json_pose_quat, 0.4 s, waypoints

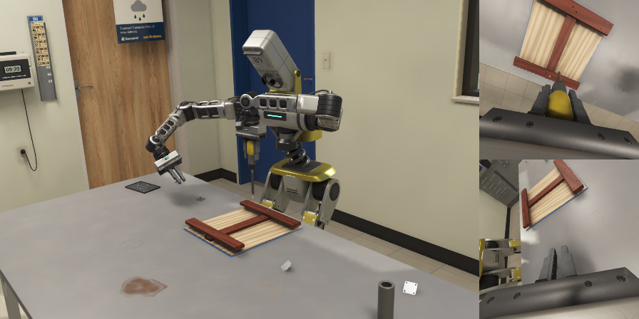R 415 -271 868, 0 77 -64, 90 -28 -34, 11. L 368 89 1017, 2 -1 -100, 0 -100 1, 34. Base. Camera 1685 1253 1529, -70 -65 -29, -67 74 -5
{"right": {"position": [0.415, -0.271, 0.868], "rotation": [0.360, -0.769, -0.478, -0.225], "gripper": 0.011}, "left": {"position": [0.368, 0.089, 1.017], "rotation": [0.003, 1.000, 0.001, 0.008], "gripper": 0.034}, "base": [0.000, 0.000, 0.000]}

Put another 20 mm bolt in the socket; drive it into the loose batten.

{"right": {"position": [0.408, -0.367, 0.851], "rotation": [0.278, -0.848, -0.429, -0.139]}, "left": {"position": [0.330, 0.137, 0.986], "rotation": [0.001, 1.000, 0.001, 0.006], "gripper": 0.025}}
